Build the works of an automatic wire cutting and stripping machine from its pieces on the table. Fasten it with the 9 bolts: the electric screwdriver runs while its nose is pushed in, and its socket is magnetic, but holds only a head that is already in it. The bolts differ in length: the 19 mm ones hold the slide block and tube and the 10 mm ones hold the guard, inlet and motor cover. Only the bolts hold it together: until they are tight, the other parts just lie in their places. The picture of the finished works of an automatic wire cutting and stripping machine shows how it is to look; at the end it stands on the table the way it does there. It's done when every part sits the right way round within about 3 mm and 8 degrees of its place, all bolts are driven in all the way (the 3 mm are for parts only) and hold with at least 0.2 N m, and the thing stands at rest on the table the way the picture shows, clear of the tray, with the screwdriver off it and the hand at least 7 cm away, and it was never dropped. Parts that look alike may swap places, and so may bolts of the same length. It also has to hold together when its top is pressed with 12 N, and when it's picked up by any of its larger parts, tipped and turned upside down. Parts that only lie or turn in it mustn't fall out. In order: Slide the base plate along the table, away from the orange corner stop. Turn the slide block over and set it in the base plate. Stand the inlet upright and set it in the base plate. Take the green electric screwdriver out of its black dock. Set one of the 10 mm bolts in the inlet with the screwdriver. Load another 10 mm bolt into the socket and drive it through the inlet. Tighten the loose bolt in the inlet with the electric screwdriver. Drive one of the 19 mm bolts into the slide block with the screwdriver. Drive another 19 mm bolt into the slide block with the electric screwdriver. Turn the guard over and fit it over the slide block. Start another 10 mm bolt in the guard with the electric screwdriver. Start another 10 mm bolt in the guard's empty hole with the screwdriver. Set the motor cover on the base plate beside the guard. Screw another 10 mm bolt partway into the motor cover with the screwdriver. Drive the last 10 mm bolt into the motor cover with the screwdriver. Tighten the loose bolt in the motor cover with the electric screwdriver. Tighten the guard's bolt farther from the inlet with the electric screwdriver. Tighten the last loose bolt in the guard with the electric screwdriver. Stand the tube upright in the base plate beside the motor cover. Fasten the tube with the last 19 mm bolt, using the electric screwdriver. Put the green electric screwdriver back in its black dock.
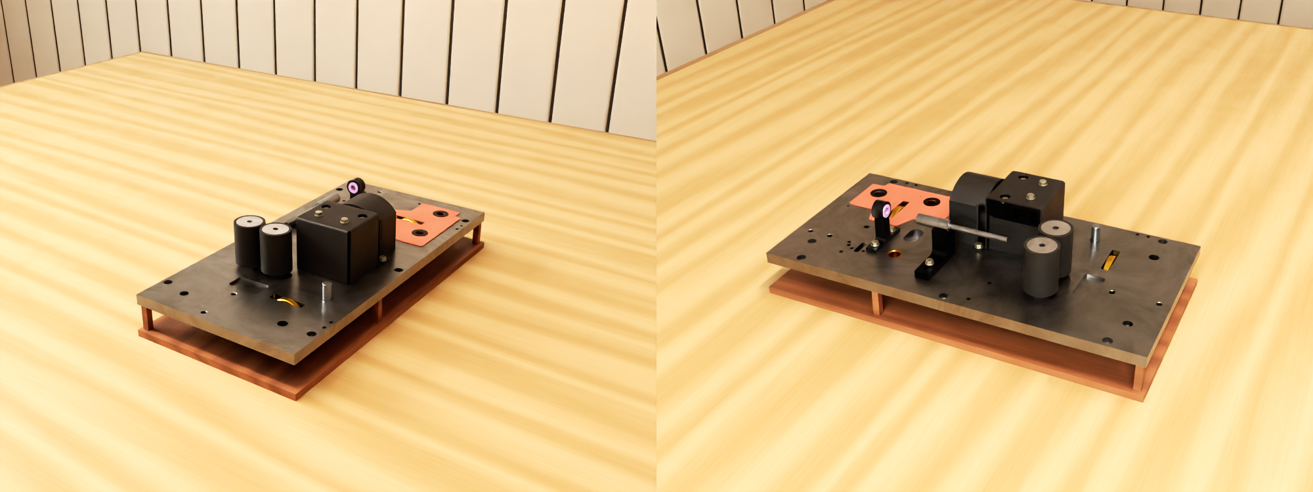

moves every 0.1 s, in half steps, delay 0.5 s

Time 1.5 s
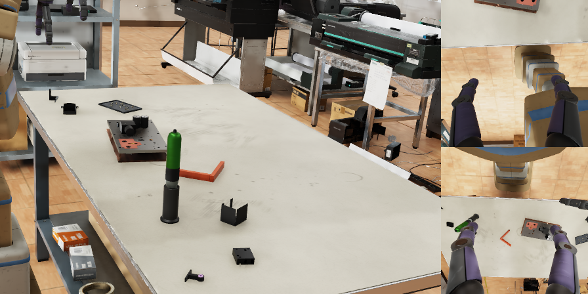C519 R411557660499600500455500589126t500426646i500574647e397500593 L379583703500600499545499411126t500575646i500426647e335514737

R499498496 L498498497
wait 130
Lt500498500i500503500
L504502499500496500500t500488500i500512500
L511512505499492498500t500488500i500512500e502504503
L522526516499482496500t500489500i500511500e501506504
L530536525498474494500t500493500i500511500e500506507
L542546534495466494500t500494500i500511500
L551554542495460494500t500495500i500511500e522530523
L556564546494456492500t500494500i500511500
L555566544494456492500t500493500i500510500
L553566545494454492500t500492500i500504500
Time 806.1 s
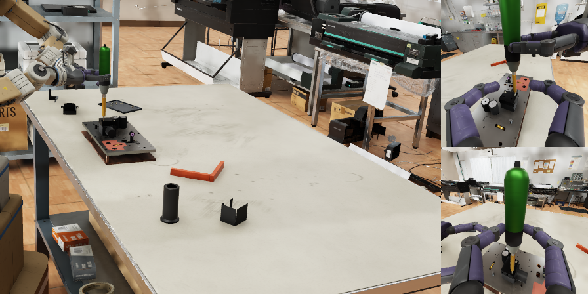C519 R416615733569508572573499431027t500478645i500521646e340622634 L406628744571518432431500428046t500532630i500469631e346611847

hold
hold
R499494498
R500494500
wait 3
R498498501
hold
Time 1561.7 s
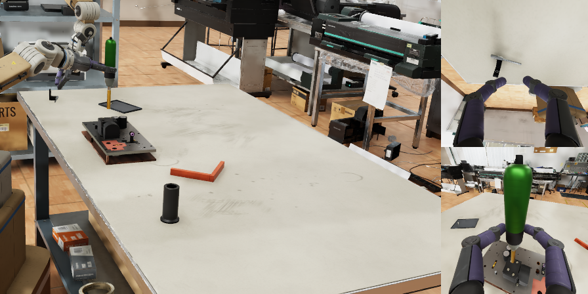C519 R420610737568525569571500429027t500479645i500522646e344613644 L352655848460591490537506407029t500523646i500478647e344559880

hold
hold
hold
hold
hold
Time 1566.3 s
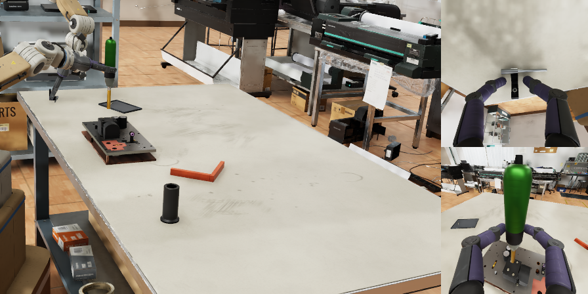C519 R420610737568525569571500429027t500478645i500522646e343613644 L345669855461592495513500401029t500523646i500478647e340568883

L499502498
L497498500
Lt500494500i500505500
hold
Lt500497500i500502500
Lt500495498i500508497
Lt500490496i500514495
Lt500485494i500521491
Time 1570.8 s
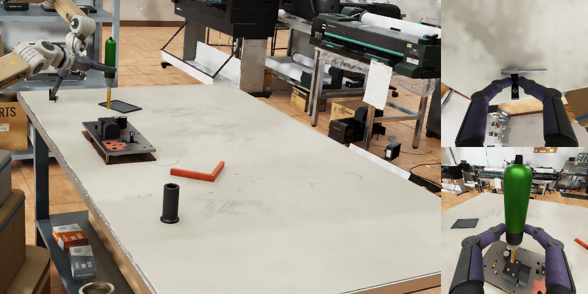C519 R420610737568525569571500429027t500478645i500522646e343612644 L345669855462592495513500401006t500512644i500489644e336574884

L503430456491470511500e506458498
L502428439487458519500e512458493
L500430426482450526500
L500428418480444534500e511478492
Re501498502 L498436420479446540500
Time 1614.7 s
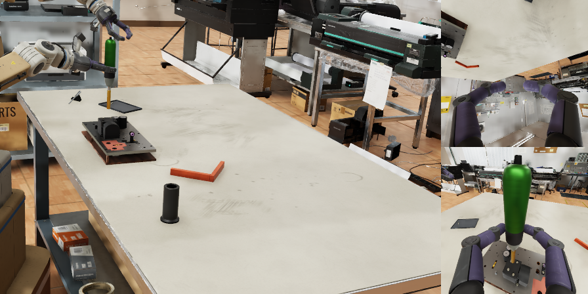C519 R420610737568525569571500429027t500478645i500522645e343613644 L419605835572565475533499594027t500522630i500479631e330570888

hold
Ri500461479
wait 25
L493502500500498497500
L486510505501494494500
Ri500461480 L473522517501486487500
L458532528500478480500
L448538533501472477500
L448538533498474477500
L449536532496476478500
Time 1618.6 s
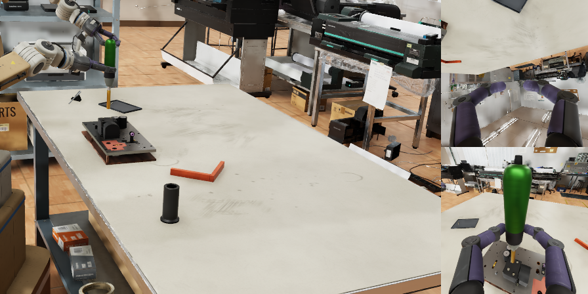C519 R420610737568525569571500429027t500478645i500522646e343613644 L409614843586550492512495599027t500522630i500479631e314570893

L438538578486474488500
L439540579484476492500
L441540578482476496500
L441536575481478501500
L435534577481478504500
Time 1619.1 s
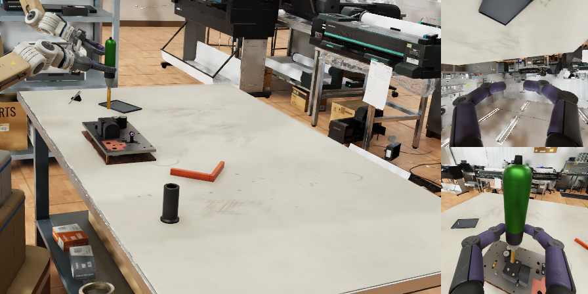C519 R420610737568525569571500429027t500478645i500522646e343613644 L396624855591541506492503600027t500522630i500479631e305569894

L434530576480480507500
L435526577480480510500e479454498
L441522578481480511500
L442520580479480513500
L440524581479482515500
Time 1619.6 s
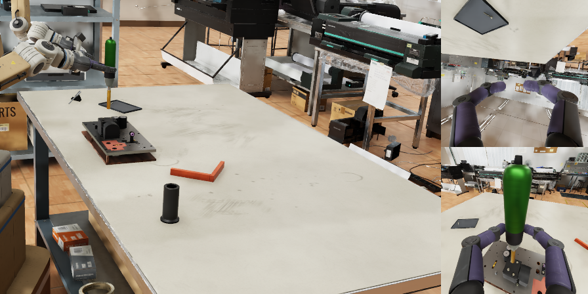C519 R420610737568525569571500429027t500478645i500522646e343613644 L380634875589540519472519594027t500522630i500479631e301567894

L443522578480482517500
L445524580481480519500
L443524581481480519500
L443520581483480520500
L439520582483480520500
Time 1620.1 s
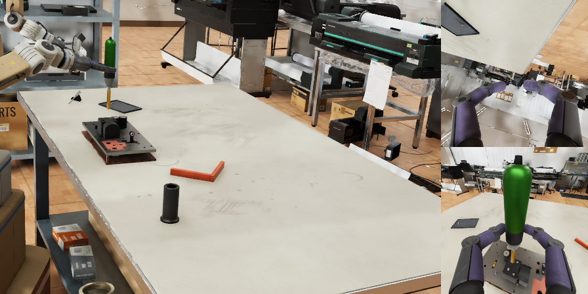C519 R420610737568525569571500429027t500478645i500522646e343612644 L364642896581552525454532583027t500522630i500479631e296555893

L435520580483480520500
L441518572486482518500
L451514565489484518500
L465508548492488513500
L476502532494490509500
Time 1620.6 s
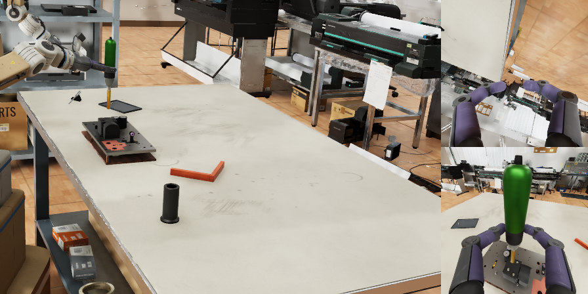C519 R420610737568525569571500429027t500478645i500522646e343612644 L349649918567569528436536568027t500522630i500479631e295547892

L487498517
hold
hold
L498496497
hold
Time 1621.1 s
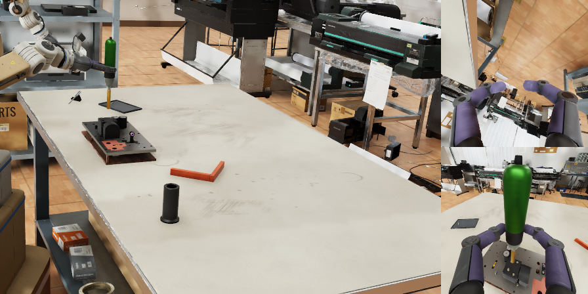C519 R420610737568525569571500429027t500478645i500522646e343612644 L336654934553580527423533554027t500522630i500479631e296547892

hold
B501499500
B503493500
Rt500529486 B507483501
B512472502
B517464502
B521455503
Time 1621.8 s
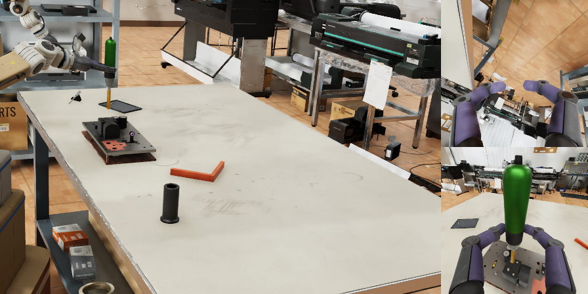C519 R420610737568525569571500429027t500478645i500522646e343612644 L335654936552581528421532552027t500522630i500479631e296547892

B524448503
B527442504
B529438504
Rt500528487 B529435504
B529435504
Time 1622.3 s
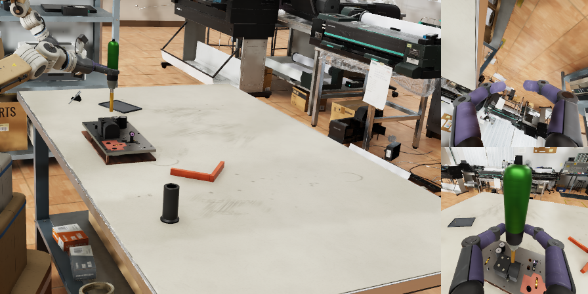C519 R424610727568525569571500430027t500478645i500522646e347612634 L339654926552581528421533552027t500522630i500479631e300546881

B530436504
B528441503
B525444503
B522450503
B518460503
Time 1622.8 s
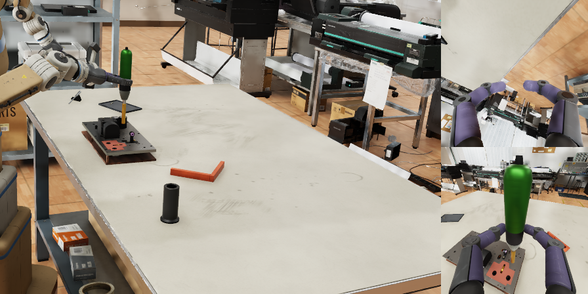C519 R439610699567525570572501430027t500479645i500522646e363612605 L351653897551581529420532551027t500522630i500479631e312547852

B515468502
B511477501
B505489501
hold
hold
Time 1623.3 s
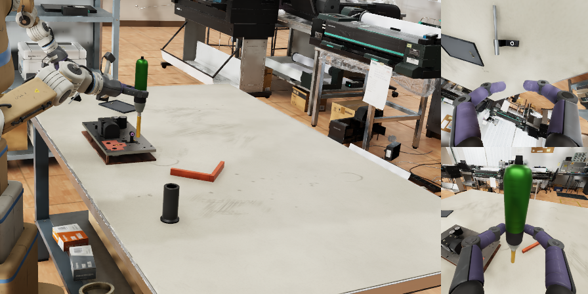C519 R453610671566525571573501431027t500479645i500522646e379612576 L363653867551581529420532550027t500522630i500479631e324547822

hold
L500496497
hold
hold
hold
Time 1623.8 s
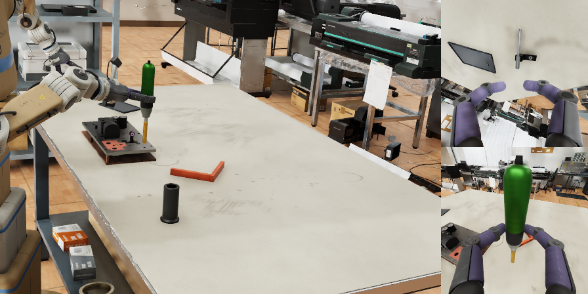C519 R458610662566525571573501432027t500479645i500522646e384612567 L367653858551581530419532550027t500522630i500479631e329547813

hold
hold
hold
hold
hold
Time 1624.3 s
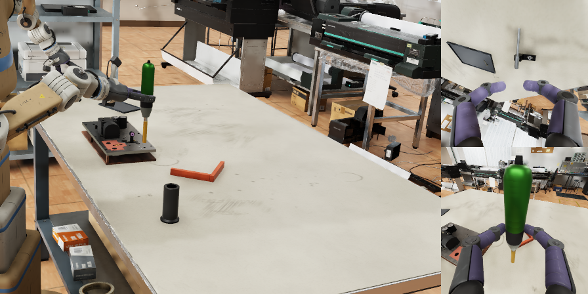C519 R458610663566525571573500432027t500479645i500522646e384612567 L367654858551581530420532550027t500522630i500479631e329547813

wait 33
L499500498500502500500
L502506499500504500500
L504516499500508500500
L509526499500512500500
L510534497500514500500
L510534500500512500500
L508530501500510500500
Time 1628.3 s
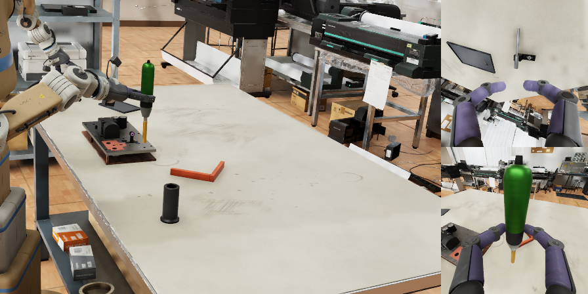C519 R458610663566525571573500432027t500479645i500522646e384612567 L366654858551581529420532550027t500522630i500479631e329547813

L506522501
L504514499
L503506500
L500502500
hold
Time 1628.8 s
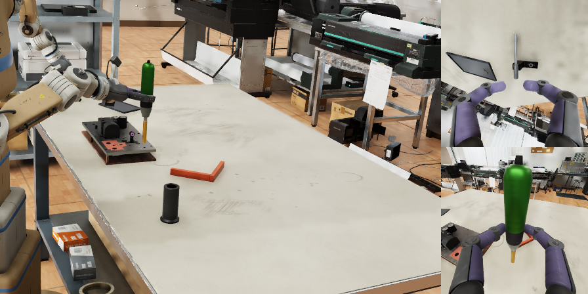C519 R458610663566525571573500432027t500479645i500522646e384612567 L369662858553581524425533558027t500522630i500479631e330556814

L499498498
Lt500494500i500505500
hold
Li500505500
Lt500497500i500505500
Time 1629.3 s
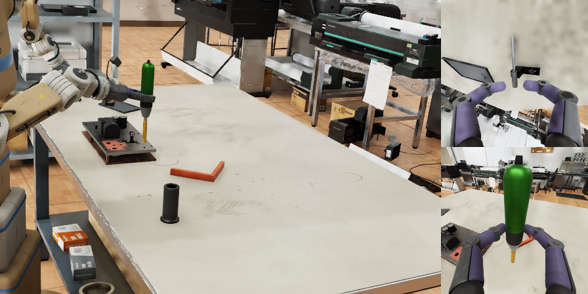C519 R458610663566525571573500432027t500479645i500522646e384612567 L371666859554581522426533559027t500522630i500479631e331560815

Lt500498500i500505500
Lt500498500i500505500
Lt500497500i500505500
Lt500496500i500505500
Lt500496500i500505500
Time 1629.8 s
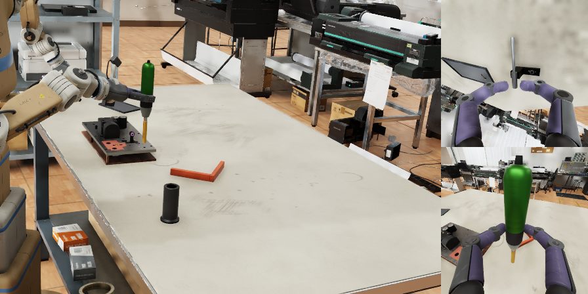C519 R458610663566525571573500432027t500479645i500522646e384612567 L371666859554581522426533559016t500517630i500483631e331561815

Lt500500499i500501499
Lt500497497i500506496
Lt500493494i500512492
Lt500490493i500514491
hold
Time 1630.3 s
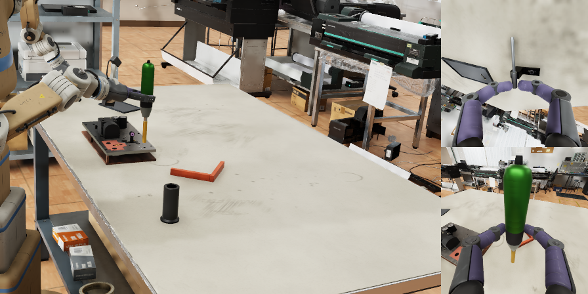C519 R458610663566525571573500432027t500479645i500522646e384612567 L371666859554581523426533559006t500513631i500490631e331561815

Lt500489494i500515492
hold
hold
Lt500489493i500515491
hold
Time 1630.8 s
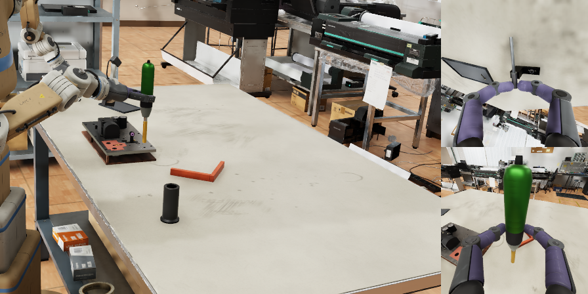C519 R458610663566525571573500432027t500479645i500522646e384612567 L371666859554581523426532559004t500513630i500491630e331561815

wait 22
L496492498
L498486497
L505478494504502502500t500490493
L515470487508506507500
L530466476513512515500
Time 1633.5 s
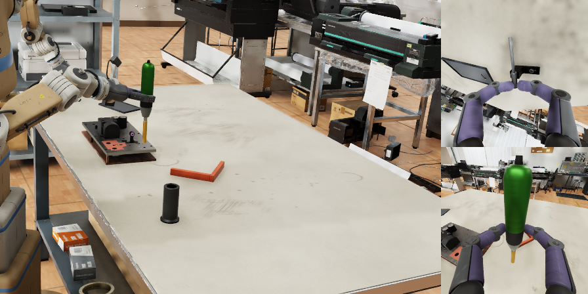C519 R458610663566525571573500432027t500479645i500522646e384612567 L371666859554581523426532559004t500512631i500491630e331561815

L546466464521518522500
L563472451527524530500
L578478438530530538500i500514491
L581484428531532542500
L581486424529532543500
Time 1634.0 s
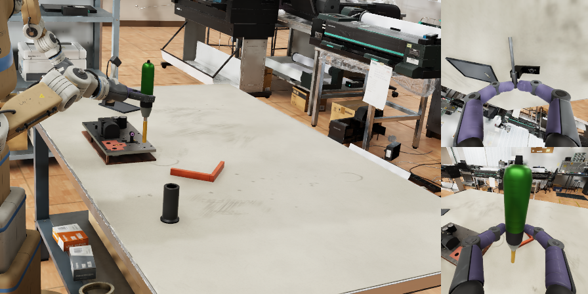C519 R458610663566525571573500432027t500479645i500522646e384612567 L373662858552582524427528562003t500512630i500492630e331556815

L576484427527530540500
L570482434523528538500
L554484445516522533500
L533488461509514523500i500512493e549614489
L522494469506508515500e549566486
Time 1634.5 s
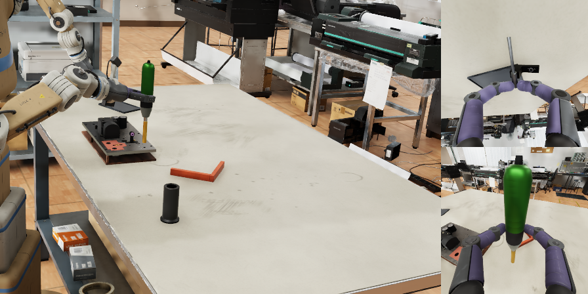C519 R458610663566525571573500432027t500479645i500522646e384612567 L390657843533588535442490581003t500512630i500492630e334548813

L520496473505506511500e552530487
L520496470504508512500e558504488
L520496473504508512500e561486488
L520494473504508512500e561474488
L522492472505508514500e567466483
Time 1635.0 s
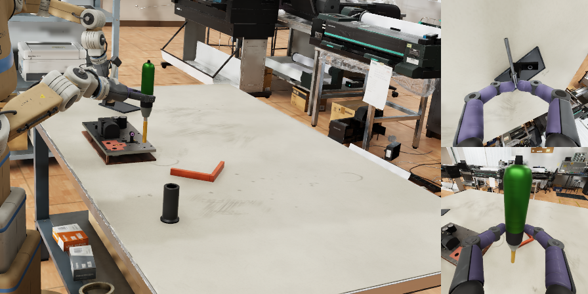C519 R458610663566525571573500432027t500479645i500522646e385613567 L404654830517589543466464587002t500512630i500493629e343574814

L528490460504512519500e588458471
L537486448505516524500e603452457
Re506504501 L539484442504520526500t500490492e608456444
L547482429501524532500e613458425
L553480417499528536500
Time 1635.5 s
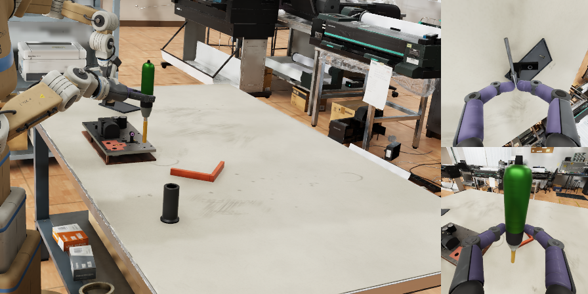C519 R458610663566525571573500432027t500479645i500522646e384612567 L410654824511589545477458588002t500512630i500493629e356574812

L550480406493530538500e603466397
Re506506501 L541486401487530537500e588466393
L537482401482530530500e569464398
Ri500460479e513512501 L534482401478532528500e554474401
L531478400473532524500
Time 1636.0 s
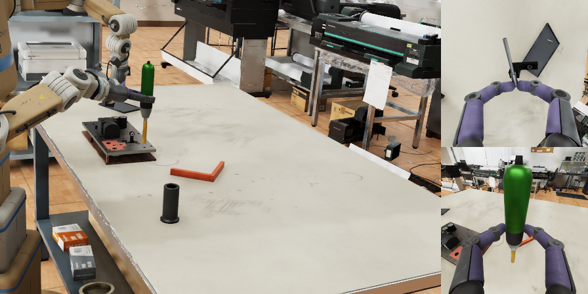C519 R458610663566525571573500432027t500479645i500522646e384612567 L421651809498589546502454589002t500512630i500493629e380563801

L523484399470532524500
L517482398467532519500
L510488399465532516500i500511494
L507488398461534514500
L504488398459534512500
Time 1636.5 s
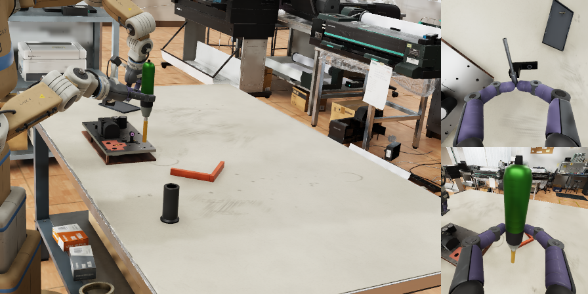C519 R458610663566525571573500432027t500478645i500522646e384612567 L432648784484592536538472588001t500511630i500493629e400554776

L503486396459534508500
L502486397458534503500
L499488404458534501500
L498494412461532501500
L497500435468524501500
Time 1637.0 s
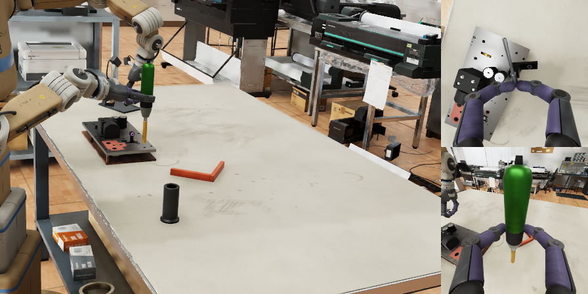C519 R458610662566525571573500432027t500478645i500522646e384612567 L436644757476596513565506576001t500511630i500493629e405553763

L499506454477516499500
L497510475487508499500t500490492
L497510492494504499500
hold
L496500501
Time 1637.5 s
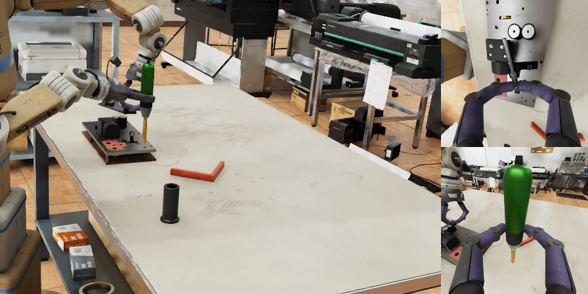C519 R458610662566525571573500432027t500478645i500522646e384612567 L437643732473595487583530547001t500511630i500493629e407554758

hold
hold
hold
hold
hold
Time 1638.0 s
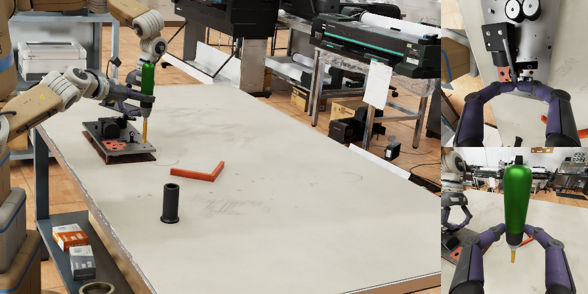C519 R458610662566525571573500432027t500478645i500522646e384612567 L438645727473594480586533539001t500511630i500493629e407556757

Li500511495
hold
hold
hold
hold
hold
hold
hold
hold
Lt500489492
hold
hold
hold
hold
hold
hold
hold
hold
hold
hold
Lt500489491
hold
hold
hold
hold
hold
hold
Li500510495
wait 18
Li500510496
hold
hold
hold
hold
hold
